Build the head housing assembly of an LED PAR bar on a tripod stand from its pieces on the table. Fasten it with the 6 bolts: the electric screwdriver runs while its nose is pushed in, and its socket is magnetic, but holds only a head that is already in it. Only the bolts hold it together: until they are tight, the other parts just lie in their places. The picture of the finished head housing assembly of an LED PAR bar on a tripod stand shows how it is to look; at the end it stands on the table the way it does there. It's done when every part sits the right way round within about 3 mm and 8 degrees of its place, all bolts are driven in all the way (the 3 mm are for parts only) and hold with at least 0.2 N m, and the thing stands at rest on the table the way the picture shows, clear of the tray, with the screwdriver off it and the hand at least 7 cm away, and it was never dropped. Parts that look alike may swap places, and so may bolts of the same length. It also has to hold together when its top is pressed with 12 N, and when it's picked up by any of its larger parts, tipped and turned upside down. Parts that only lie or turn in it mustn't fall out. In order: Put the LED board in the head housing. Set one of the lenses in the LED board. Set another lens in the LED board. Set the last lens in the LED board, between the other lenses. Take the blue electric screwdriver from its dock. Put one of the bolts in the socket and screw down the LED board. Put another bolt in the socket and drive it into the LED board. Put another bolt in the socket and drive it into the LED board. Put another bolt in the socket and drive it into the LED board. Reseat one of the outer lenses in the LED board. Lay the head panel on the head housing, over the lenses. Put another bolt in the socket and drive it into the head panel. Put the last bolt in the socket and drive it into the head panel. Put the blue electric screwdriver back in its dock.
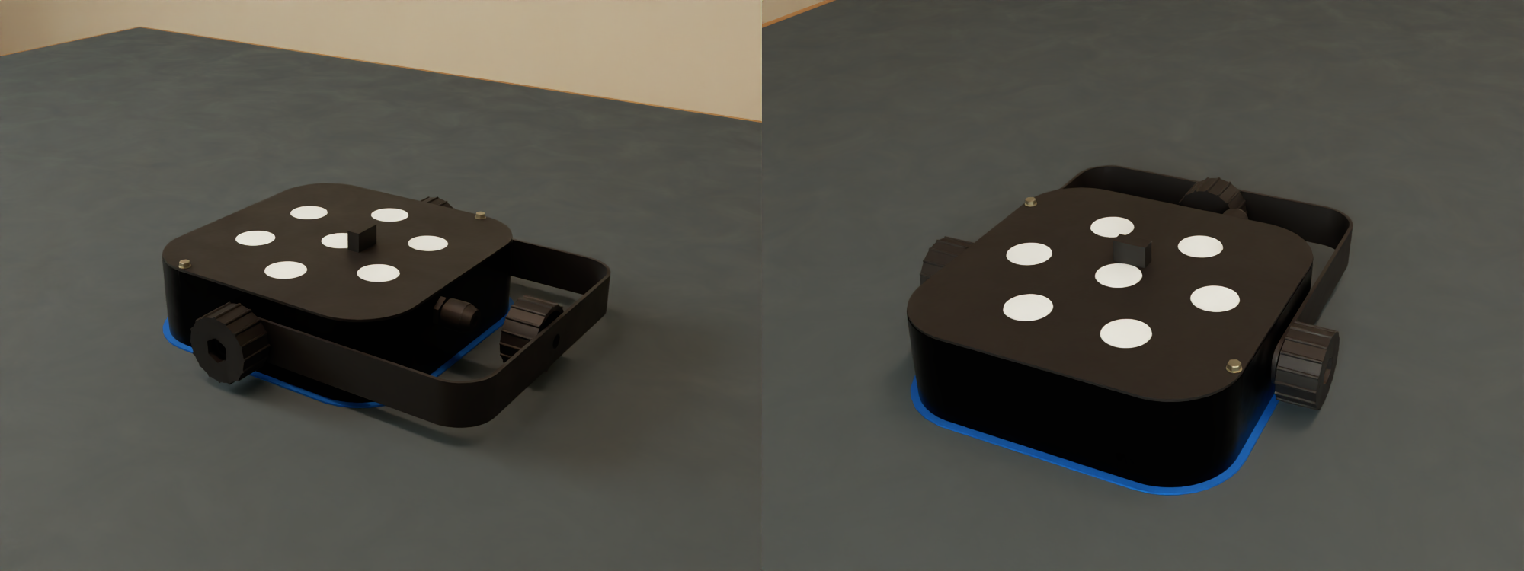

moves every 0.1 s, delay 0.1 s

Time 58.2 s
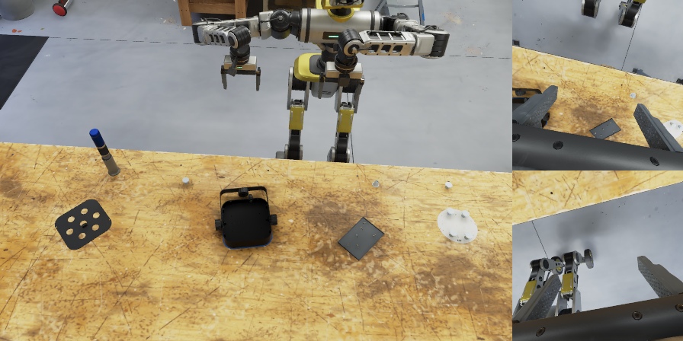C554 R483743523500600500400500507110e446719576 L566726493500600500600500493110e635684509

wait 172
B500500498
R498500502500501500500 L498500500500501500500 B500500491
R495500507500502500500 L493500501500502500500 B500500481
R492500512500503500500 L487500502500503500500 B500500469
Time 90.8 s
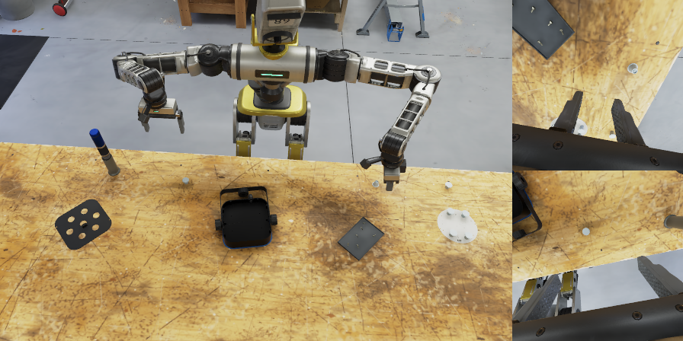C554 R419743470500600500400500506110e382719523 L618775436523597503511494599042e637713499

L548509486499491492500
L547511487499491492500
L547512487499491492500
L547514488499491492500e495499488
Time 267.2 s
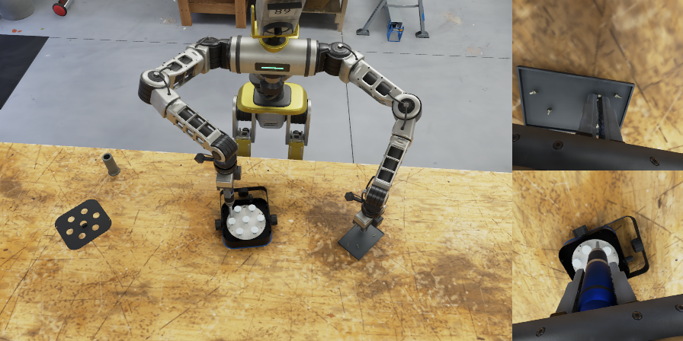C554 R475763422500600500507500600034e421692468 L594810411502600497577500564004e616715468

hold
R500505500
hold
hold
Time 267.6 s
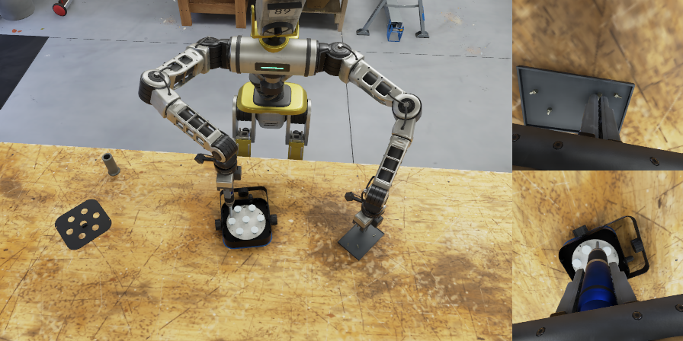C554 R475763422500600500507500600034e421693467 L594810411502600497577500564002e616715468

L500501500
R501505500 L500498500
L500493500501500500500
L500485500503499503500
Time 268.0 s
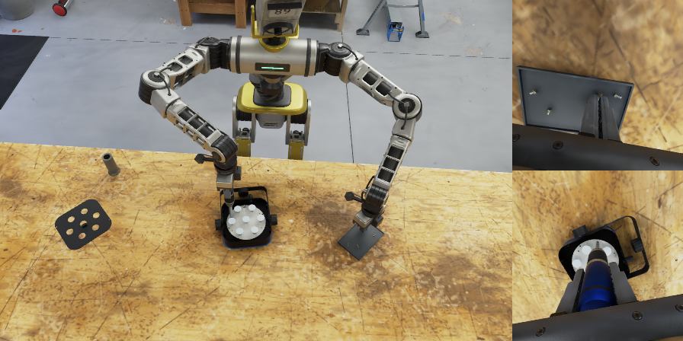C554 R475764422500600500507500600034e422693467 L594809411502600498577500564002e616714468

R500505501 L498478499507498508500
L494472500510497511500
L489466503512498513500
R500505500 L482464505513498514500
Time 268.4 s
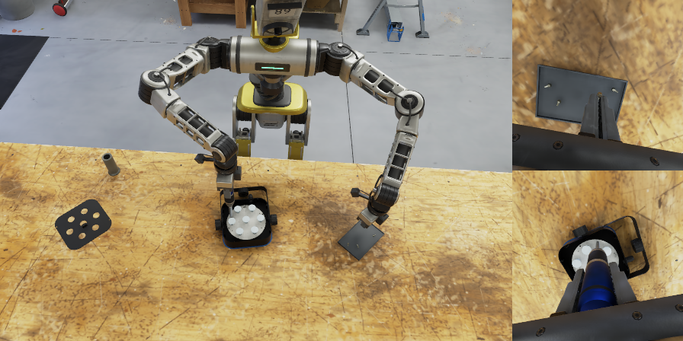C554 R475764422500600500507500600034e421693467 L591797412487599510574503567002e617712469

L475467506513497514500
L468473507513497514500e490496491
R501505501 L463477508513497514500
R501506501 L461483510513497514500
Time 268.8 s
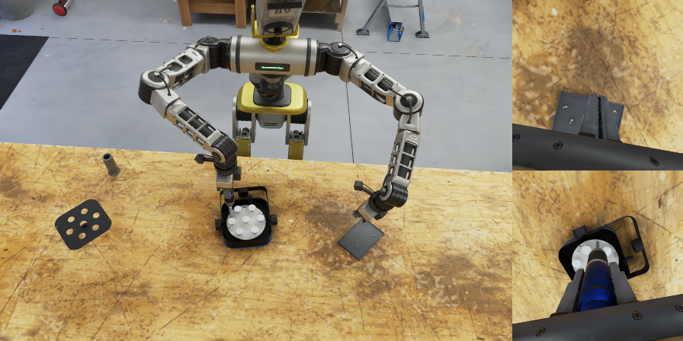C554 R475764422500600500507500600034e421692467 L578784415466590527571505571002e614711466

L460488511513497514500
L459491510513497514500
R500505500 L457493510513497514500
L457495510513497514500
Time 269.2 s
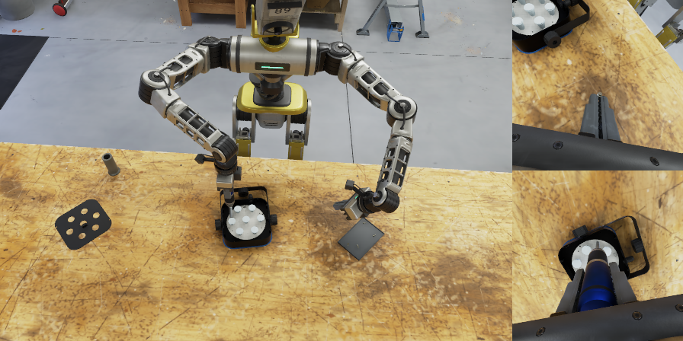C554 R475764422500600500507500600034e421693467 L560780419447574541566505575002e609716462

L458497510513497514500
L458499510513497514500
L457499510513497514500e483517493
R501506501e501500500 L458499510512497514500
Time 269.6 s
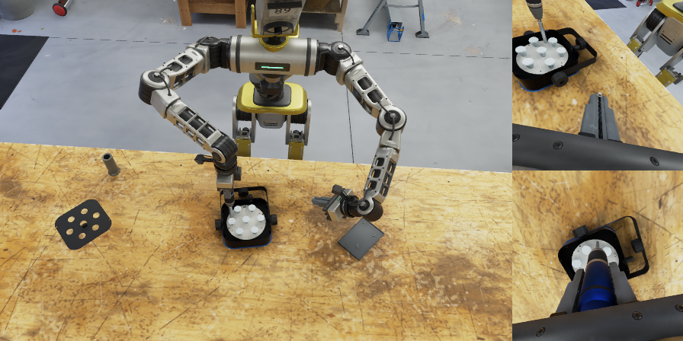C554 R475764422500600500506500600034e421693467 L544779423433555550563504578002e604722460

L460500509512497514500
L465501508513497514500
L470502507513497514500
R500505500 L478501505511497512500
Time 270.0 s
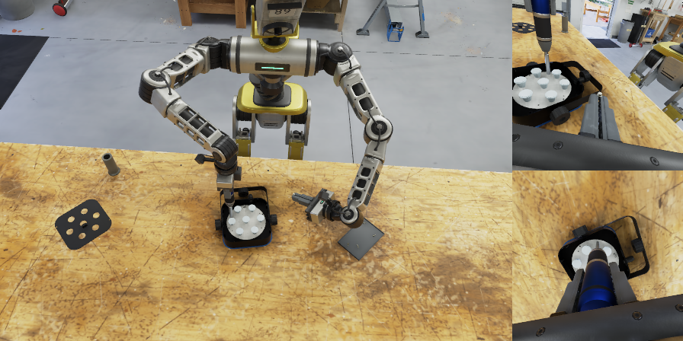C554 R475764422500600500507500600034e422692467 L528779427422530555559502581002e595730458

L486501503509498510500
L493501501506498507500
hold
hold
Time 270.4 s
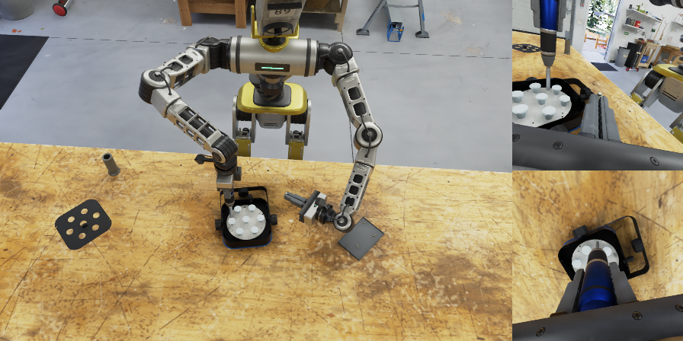C554 R475764422500600500507500600034e422692467 L522779428418513555556500583002e589739458

hold
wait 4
L500500500
hold
hold
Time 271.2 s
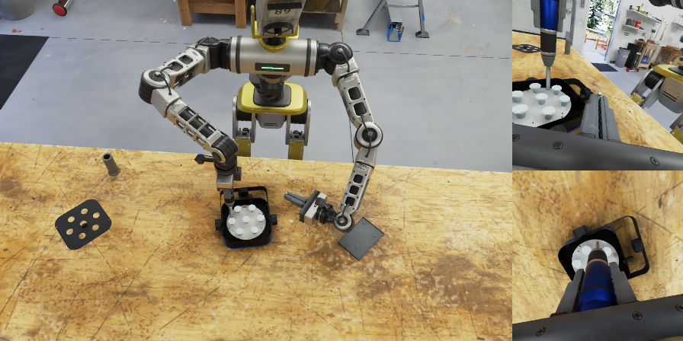C554 R475764422500600500507500600034e422692467 L522779428418513555556500583002e589738458

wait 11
R500503501
R500499501
R500495501
R501490500
R501484500
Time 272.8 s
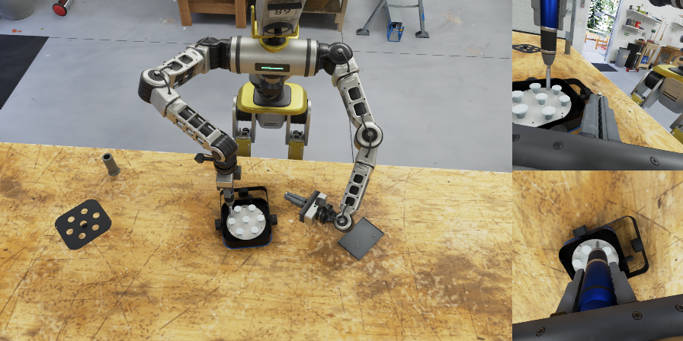C554 R475763422500600500507500600034e421691468 L522779428418513555556500583002e589738458

R501480500
R500481500
R501481500
R505476500
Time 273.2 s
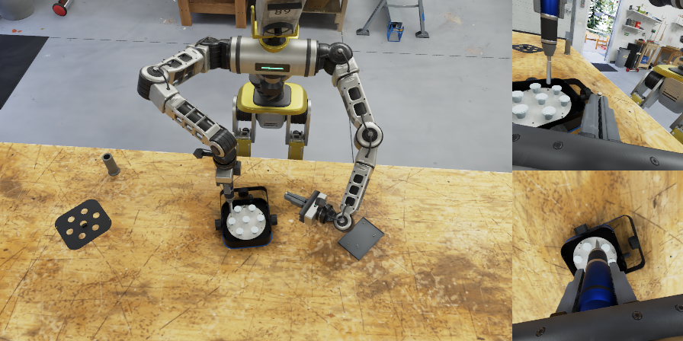C554 R475756422501600500507500600034e421689469 L522779428418513555556500583002e589738458

R512469501
R522464502
R532465503
R540469504
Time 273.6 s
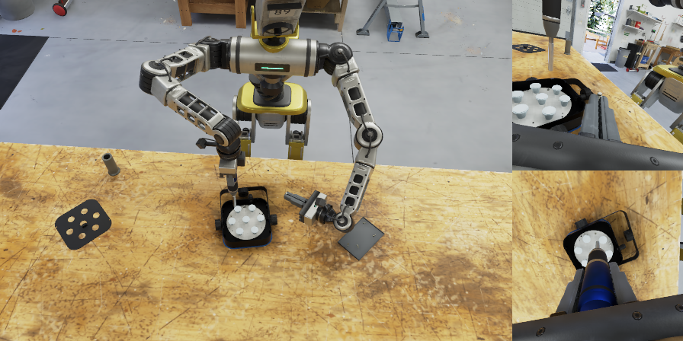C554 R482742422501600500507500600034e428682468 L522779428418513555556500583002e589738458

R545473506e536484495
R547477507
R548482507
R547486507
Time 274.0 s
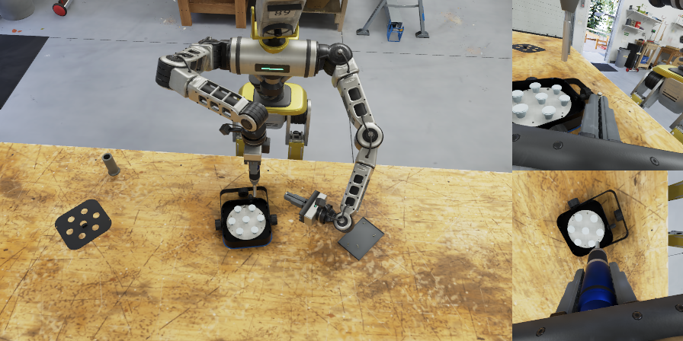C554 R501731425500600500507500600034e444677466 L523779428418513555556500583002e590739458

R545491506
R538496505
R527502504
R515507502
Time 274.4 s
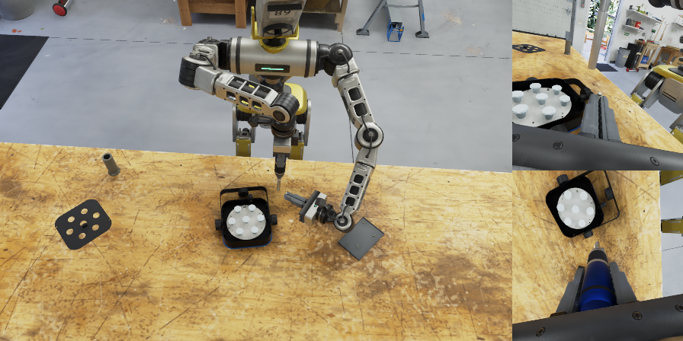C554 R518728427500600500507500600034e456676465 L523779428418513555556500583002e590739458

R506509500
R501507500
hold
R499500500
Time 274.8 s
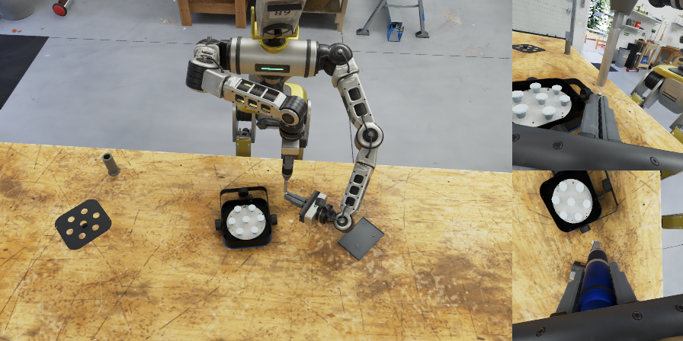C554 R522732428500600500507500600034e459678464 L522779428418513555556500583002e590739458

hold
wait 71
R501499500
R503502500
R505505500
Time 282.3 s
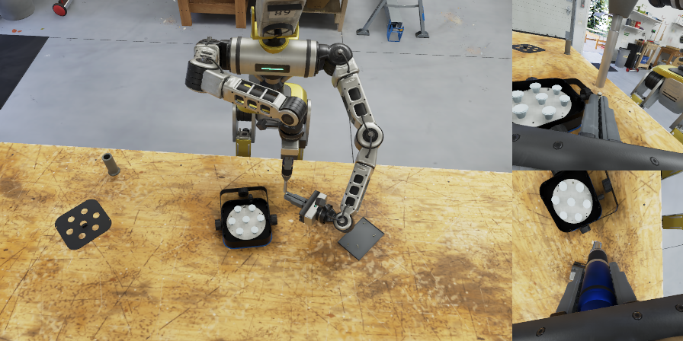C554 R522732428501600500507500600034e459678464 L522779428418513555556500583002e590739458

R504506500 L500499500
R501504500500501501500
R499502501500507500500 L500499500
R499502501500515500500
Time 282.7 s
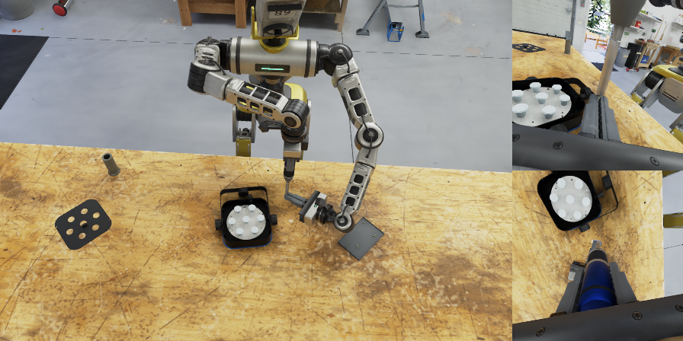C554 R523734428500600500508500600034e460679464 L523779428418513555556500583002e590739458

R499501501500519500500
R500501501500519501500e503495502
R500501500500519500500
R500501500500520500500
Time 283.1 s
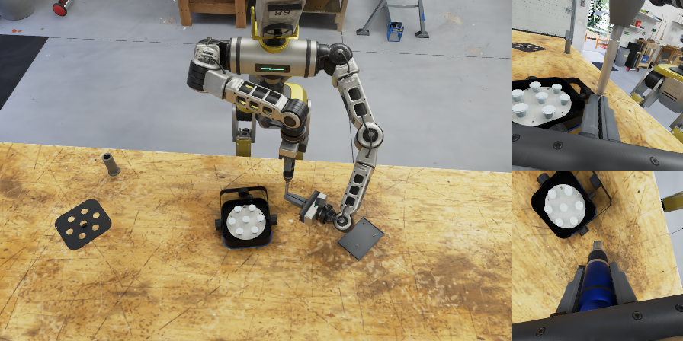C554 R523735428500600500536500593034e460677464 L523779428418514555556500583002e590738458

R500502500500520500500
R500501501500519500500
R500501501500519500500
R500501501500519500500
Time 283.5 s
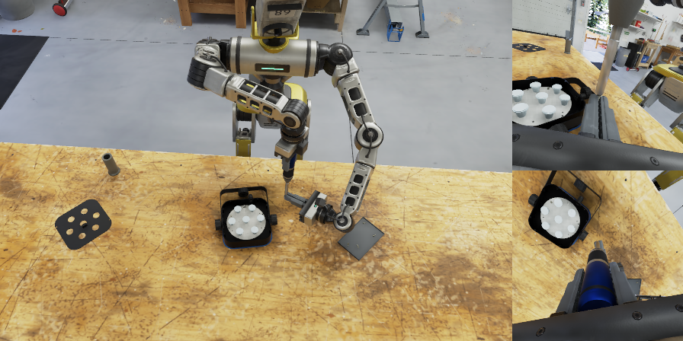C554 R523735428500600499562500579034e461676465 L523779428418514555556500583002e590739458

R501501500501519500500
R501501500501519500500
R501502501500519500500e502495503
R500501501500519500500
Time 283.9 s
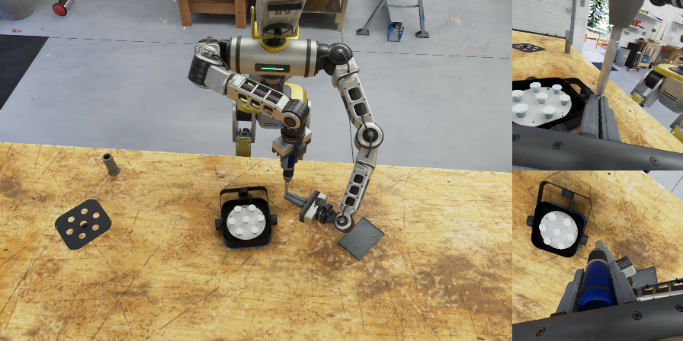C554 R523735428500600500582500558034e462675466 L522779428418514555556500583002e590738458

R500500501500519500500
R500501500500519500500
R500501500500520500500
R500501500500519500500
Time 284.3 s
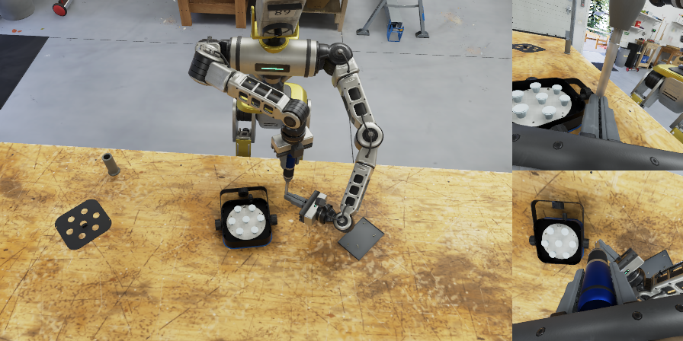C554 R523735428500600500595500532034e463673467 L523779428418513555556500583002e590738458

R500501501500512500500
hold
hold
R500500500
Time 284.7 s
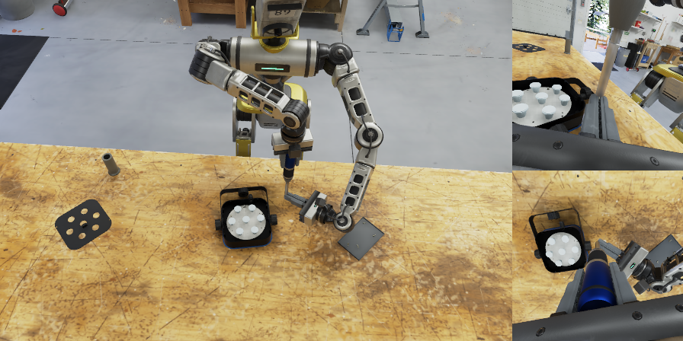C554 R523735428500600500598500517034e463673467 L522779428418513555556500583001e590738458

hold
hold
hold
hold
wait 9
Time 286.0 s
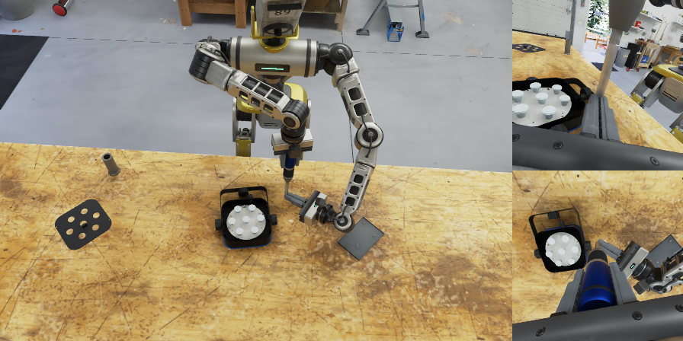C554 R523735428500600500598500518034e463673467 L523779428418513555556500583001e590738458

hold
hold
hold
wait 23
L500499500501500500519
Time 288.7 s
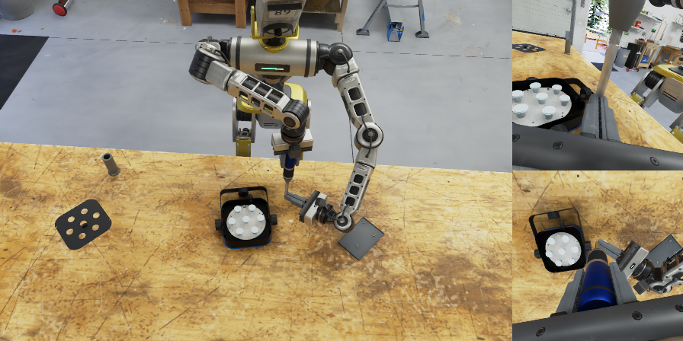C554 R523735428500600500598500518034e463673467 L523779428418513555556500583001e590739458

hold
L500500500500500500500
hold
hold
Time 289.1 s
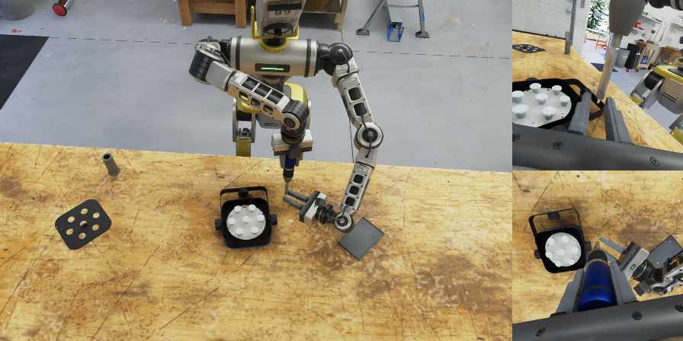C554 R523736428500600500598500518034e463673467 L522779428418513555556500583020e589738458

R500496500 L503503499499501499500
R499491500 L508505496497501498500
R496488497 L513506492494502495500
R491489492 L518507489490503491492
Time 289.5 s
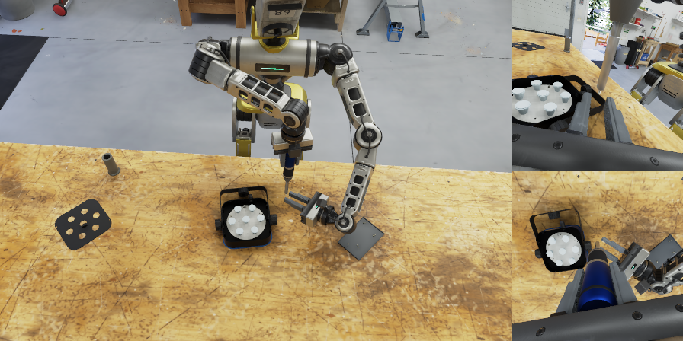C554 R523734428500600500598500518034e463672467 L525780427419516556557501582020e589738458

R482495485 L521506486487504489500
R474503478 L525505484487504489500
R469512474 L527505484487504489500
R469520473 L527504484486504489500
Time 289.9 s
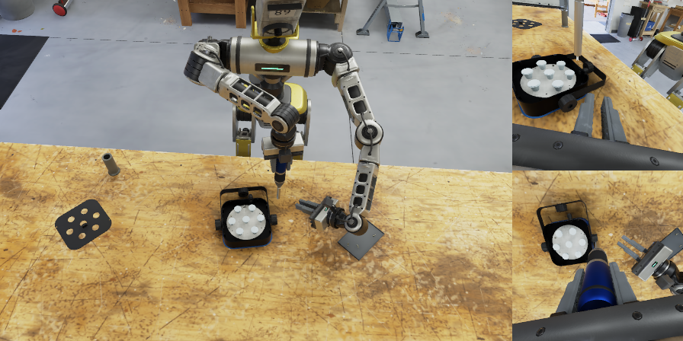C554 R512734419500600500598500518034e457675465 L536783420427542555563507578012e588732455

R473527477 L528503484486504488500
R479532481 L529502484487504488500
R486532487 L528501484487504489500
R492528493e498512496 L528500484487504489500
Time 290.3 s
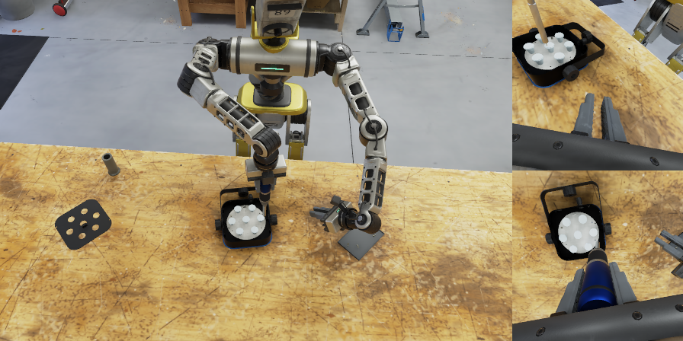C554 R503748410500600500598500518034e453683462 L548784413440564548569511572012e591725454

R497523498 L528500485487504488500e509481499
R500519500 L529501485486504489500
R500516501 L529502484486504489500
R500513501 L529502484487504489500
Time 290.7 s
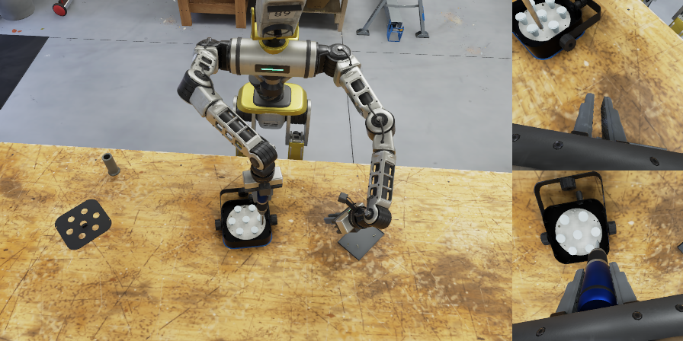C554 R502756410500600500598500518034e453686461 L559784407452579538574513566012e594720455

R500508500 L528503485487504489500
L529504485487504488500
L528506485487504488500
L528508485486504489500
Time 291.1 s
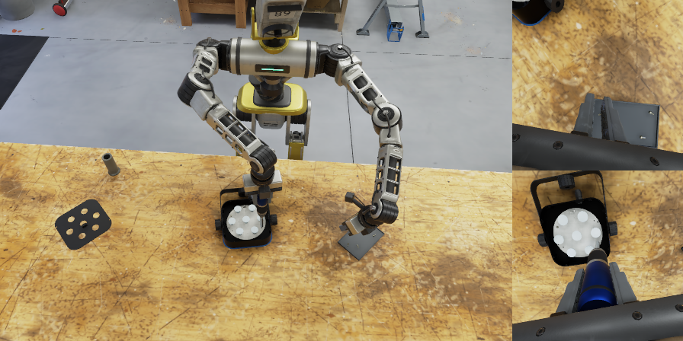C554 R502760410500600500598500518034e453688460 L573786400472593522581511558012e599714456

L526512486486504489500
L525516487487504489500
L521520489487504488500
L517523492486504488500
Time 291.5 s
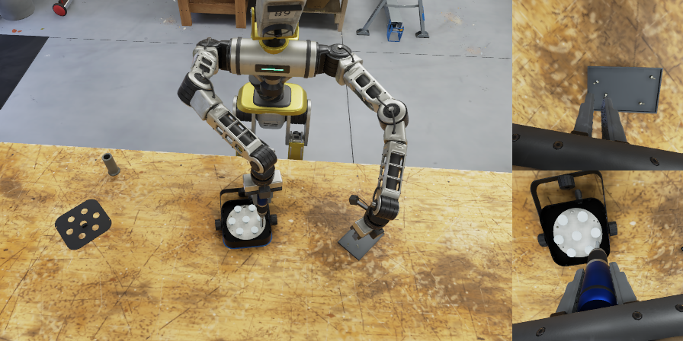C554 R502760410500600500598500518034e453688460 L584793394489599503586508551012e603713458

L512522494486504489500
L508521496487503489500
L504518498487503489500e506501504
L501515499488504490500
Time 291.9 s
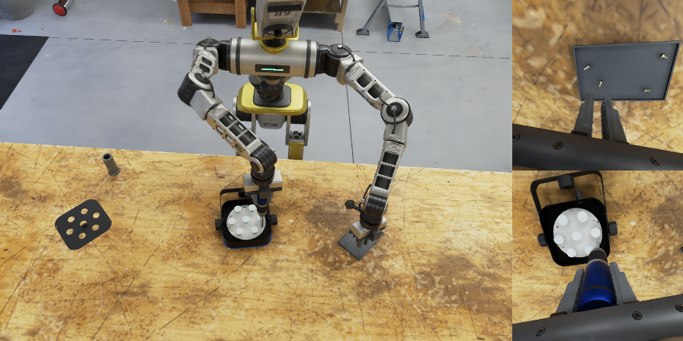C554 R502760410500600500598500518034e453689460 L588803392506598484589502545012e606713460

L500512500491503493500e504506503
L499510500495501497500
L500508501498500499500
L500503500
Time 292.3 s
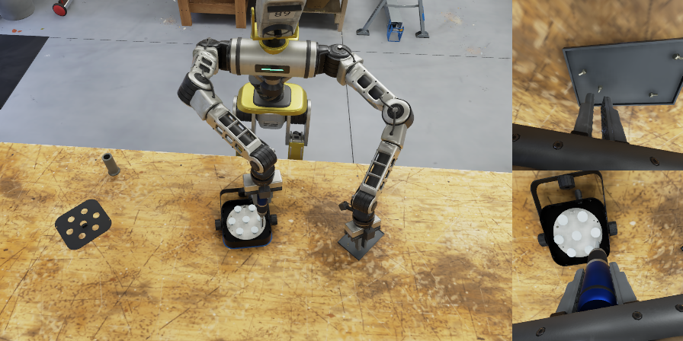C554 R502760410500600500598500518034e453688460 L588807392512596475590500543012e607714461

hold
hold
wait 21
R500500500 L500501500
R500502500 L500503500
